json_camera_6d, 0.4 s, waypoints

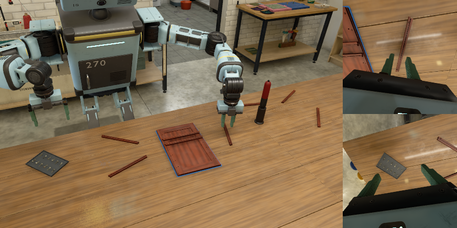R -481 23 1125, -1 82 57, 92 -21 33, 110. L 263 48 1313, -2 82 57, 100 0 3, 32. Base. Camera 1604, 1 -82 -57
{"right": {"position": [-0.481, 0.023, 1.125], "rotation": [-0.388, -0.528, 0.755, 0.921, -0.210, 0.327], "gripper": 0.110}, "left": {"position": [0.263, 0.048, 1.313], "rotation": [-0.032, -0.569, 0.822, 0.999, -0.005, 0.035], "gripper": 0.032}, "base": [0.000, 0.000, 0.000]}

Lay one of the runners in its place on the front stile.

{"right": {"position": [-0.481, 0.023, 1.125], "rotation": [-0.388, -0.528, 0.755, 0.921, -0.210, 0.327], "gripper": 0.110}, "left": {"position": [0.270, 0.088, 1.341], "rotation": [-0.041, -0.569, 0.821, 0.999, -0.016, 0.039], "gripper": 0.032}, "base": [0.000, 0.000, 0.000]}
